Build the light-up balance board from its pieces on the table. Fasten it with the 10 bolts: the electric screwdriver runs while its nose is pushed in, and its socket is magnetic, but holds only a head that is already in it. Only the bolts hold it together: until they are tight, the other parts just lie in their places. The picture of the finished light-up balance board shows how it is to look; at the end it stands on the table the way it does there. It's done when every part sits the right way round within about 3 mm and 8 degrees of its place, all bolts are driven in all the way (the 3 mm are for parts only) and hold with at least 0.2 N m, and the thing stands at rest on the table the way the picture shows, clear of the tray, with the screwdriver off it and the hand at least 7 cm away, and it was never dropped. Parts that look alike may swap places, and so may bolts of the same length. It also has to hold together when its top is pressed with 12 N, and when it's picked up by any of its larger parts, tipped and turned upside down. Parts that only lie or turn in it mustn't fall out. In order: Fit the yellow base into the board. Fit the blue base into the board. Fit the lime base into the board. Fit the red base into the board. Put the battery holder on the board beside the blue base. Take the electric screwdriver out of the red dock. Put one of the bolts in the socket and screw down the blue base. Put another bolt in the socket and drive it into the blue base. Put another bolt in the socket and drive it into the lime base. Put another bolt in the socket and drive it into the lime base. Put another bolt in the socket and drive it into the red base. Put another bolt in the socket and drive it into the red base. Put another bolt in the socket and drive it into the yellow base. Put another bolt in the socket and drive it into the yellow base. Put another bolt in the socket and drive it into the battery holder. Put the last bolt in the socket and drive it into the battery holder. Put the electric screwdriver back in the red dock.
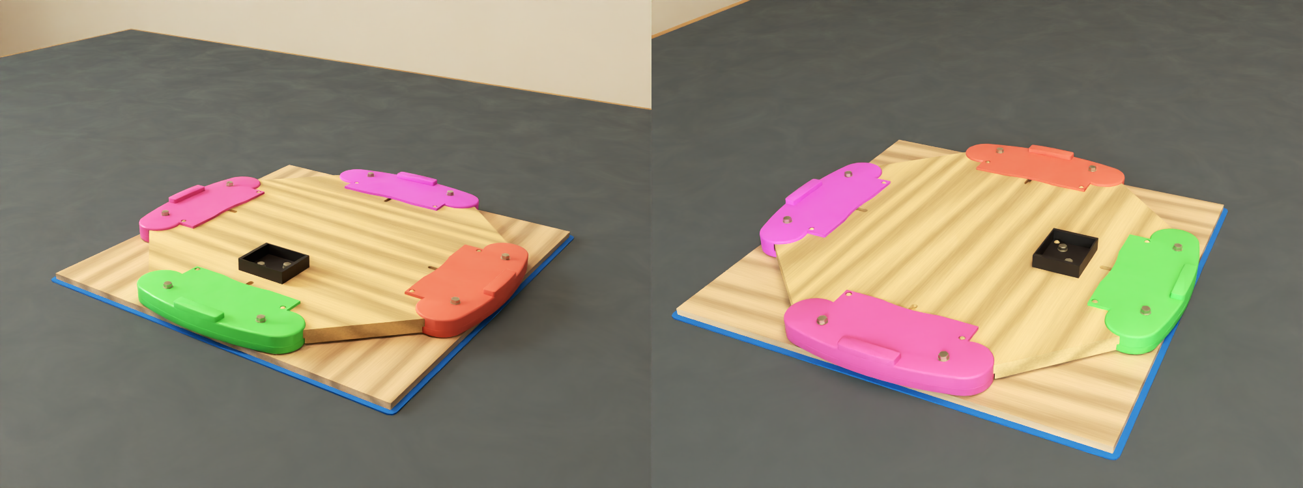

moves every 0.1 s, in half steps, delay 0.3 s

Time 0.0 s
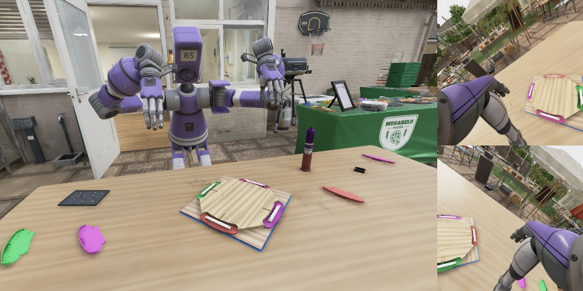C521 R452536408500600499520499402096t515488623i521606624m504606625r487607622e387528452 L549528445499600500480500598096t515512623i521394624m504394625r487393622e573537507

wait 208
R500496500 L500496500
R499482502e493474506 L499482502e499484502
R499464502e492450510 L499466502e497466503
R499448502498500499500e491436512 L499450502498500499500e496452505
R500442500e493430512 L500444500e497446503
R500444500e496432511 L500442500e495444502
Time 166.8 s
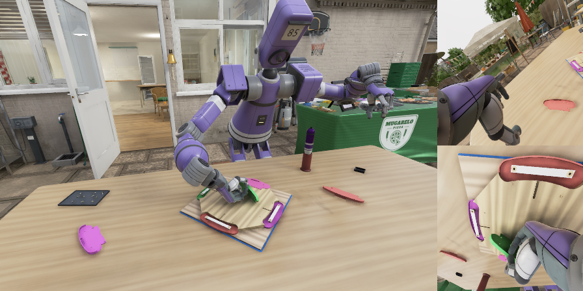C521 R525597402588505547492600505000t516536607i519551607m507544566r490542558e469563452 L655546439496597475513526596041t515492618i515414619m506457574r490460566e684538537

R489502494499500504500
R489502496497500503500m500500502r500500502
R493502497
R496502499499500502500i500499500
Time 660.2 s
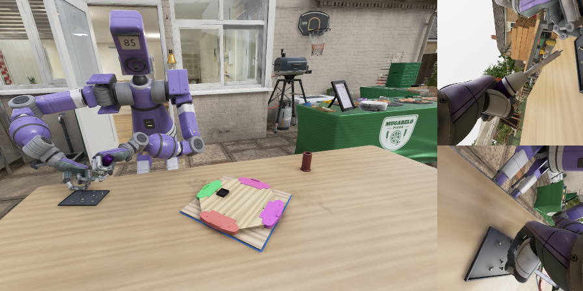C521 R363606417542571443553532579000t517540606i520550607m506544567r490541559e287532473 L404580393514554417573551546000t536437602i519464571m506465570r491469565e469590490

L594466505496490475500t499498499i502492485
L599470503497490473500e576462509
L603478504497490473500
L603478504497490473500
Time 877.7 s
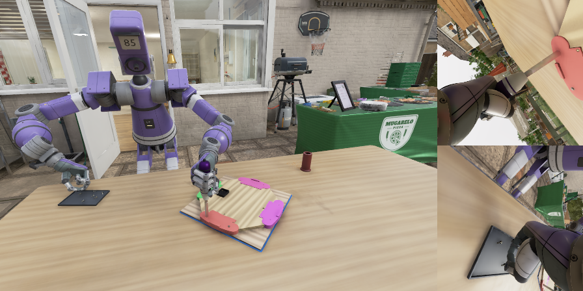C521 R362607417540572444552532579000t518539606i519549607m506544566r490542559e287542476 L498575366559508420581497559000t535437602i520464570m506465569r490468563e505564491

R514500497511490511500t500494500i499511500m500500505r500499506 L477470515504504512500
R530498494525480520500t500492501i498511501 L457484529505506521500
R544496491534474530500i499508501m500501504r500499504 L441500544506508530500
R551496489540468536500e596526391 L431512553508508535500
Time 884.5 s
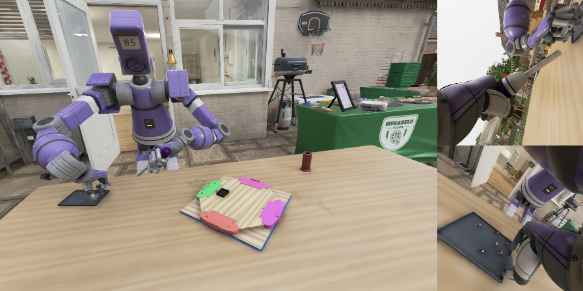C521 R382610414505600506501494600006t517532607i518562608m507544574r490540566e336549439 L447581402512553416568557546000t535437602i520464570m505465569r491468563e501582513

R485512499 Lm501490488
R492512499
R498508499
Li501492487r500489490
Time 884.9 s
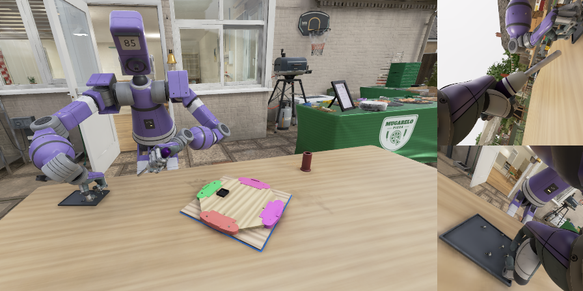C521 R378612414505600506502494600006t517532607i518562608m507544574r490540566e333550440 L447580402512553416568557546000t535437602i520464570m505465569r491468564e501582513

hold
hold
hold
hold
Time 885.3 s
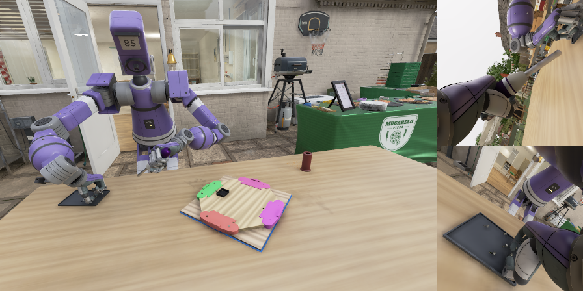C521 R377613414505600506502494600006t517532607i518562608m507544574r490540566e333550440 L447581402512553416568557546000t535437602i520464570m506465569r491468563e501582513

Lm500490488
Lr499488490
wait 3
R499504502
R499506502 Lm499490488
R499506502 Lr498489490
R500504500
R500504500
hold
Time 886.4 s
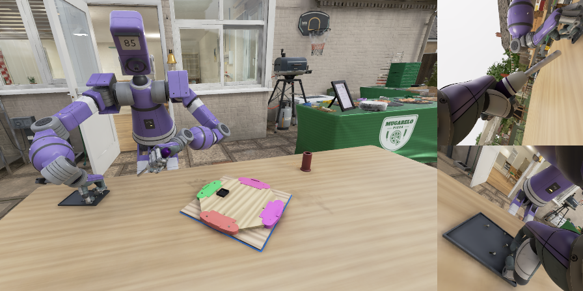C521 R377614414505600506502494600006t517532606i518562608m507544574r490540566e333550440 L447581402512553416568557546000t535437602i520464570m505465569r491468563e501582513

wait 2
Lm500490488
hold
Re507528511
Lm501490488
hold
Lr500488491
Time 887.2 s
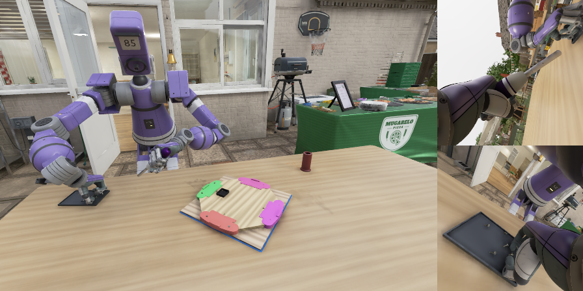C521 R377614414505600505502495600006t517532606i518562608m507544574r490540566e333552441 L447581402512553416568557546000t535437602i520464570m505465569r490468563e501581513

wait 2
Ri500499500
Rt500504501i500495500
Rt500504500
Ri500495500
Rt500502500i500495500e501494496
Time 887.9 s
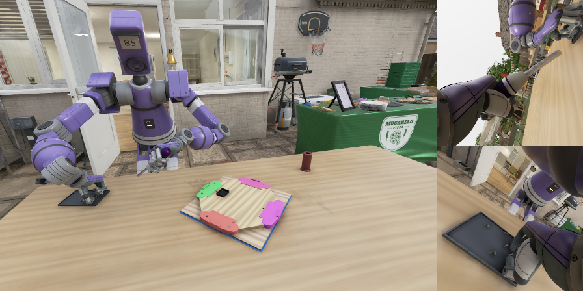C521 R377614414505600506502494600006t517532606i518562608m507544574r490540566e334554441 L447581402512553416568557546000t535437602i520464570m506465569r491468563e501581513

Ri500495500
Ri500495500 Lm500490487r499489490
Rt500502500i500496500
Rt500503500
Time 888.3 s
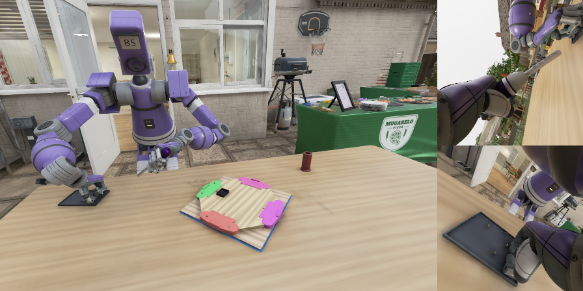C521 R377614414505600506502494600000t517537606i519555608m507544574r490540566e334553441 L447581402512553416568557546000t535437602i520464570m506465569r491468563e501581513

Rt500504500 Lm499490488
Rt501500500 Lr498488491
R500502500t501501499i501497499m500500497r500501498
R500500500r500500497
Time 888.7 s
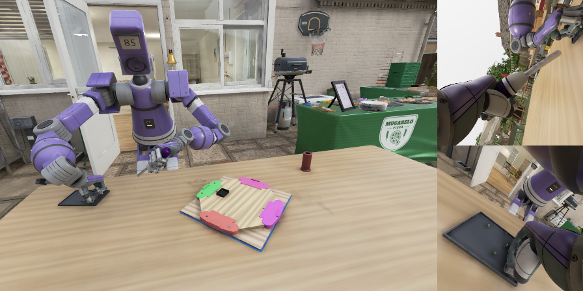C521 R377614414505600506502494600000t517538606i519552608m507544574r490540566e334553441 L447580402512553416568557546000t535437602i520464570m506465569r491468563e501581513

R500498500t500502499m500500497e499492497
R500494500t500503499m500500497r500500497 Lm500490488
Ri500497498m500500497r500500497
Rm500500497
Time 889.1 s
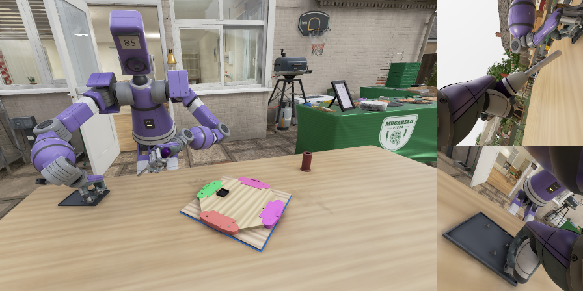C521 R377614414505600506502494600000t518538606i520551608m507544571r490540563e334552441 L447581402512553416568557546000t535437602i520464570m505465569r490468563e501581513

Rm500500497r500501498 Lr499489490
hold
Lm501490488
Rr500501499
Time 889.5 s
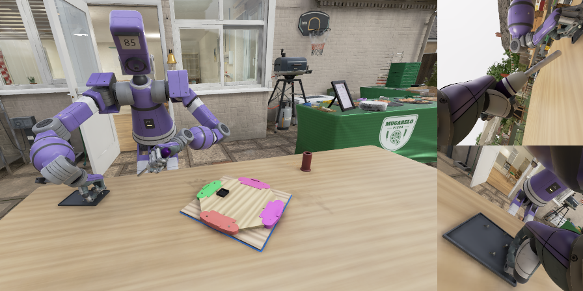C521 R377613414505600506502494600000t518538606i519551608m507544568r490540560e334552440 L447581402512553416568557546000t535437602i520464570m505465569r490468563e501581513

hold
Lr500488490
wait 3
R500496500 L494498500
R500492500 L480496497
R496488500495504496500 L460496492e478512474
R486484503488510487500 L437496485m500490488
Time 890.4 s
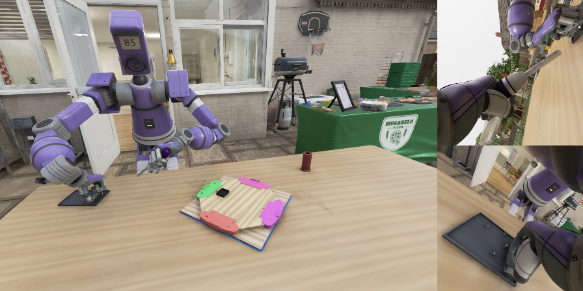C521 R377613414505600506502494600000t518538606i519551608m507544566r490542559e334552440 L447581402512553416568557546000t535437602i520464570m506465569r491468563e501581513

R476482506478518479500 L420496481r499488490
R467484507469526469500 L408496478
R465486508463530463500 L405496479
R462488509461530462500 L404496481r498488491
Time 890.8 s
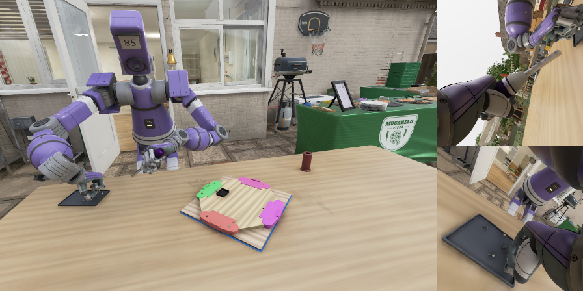C521 R376611414511599500507500600000t518538606i519551608m507544566r490542559e324551444 L438580400512553416568557546000t535437602i520464570m506465569r491468563e492586506

R464490510461530462500 L408496485m499489488
R465490508463528463500e405470593 L409500485
R467492509466526466500 L412504490
R474494507472522472500 L420512496
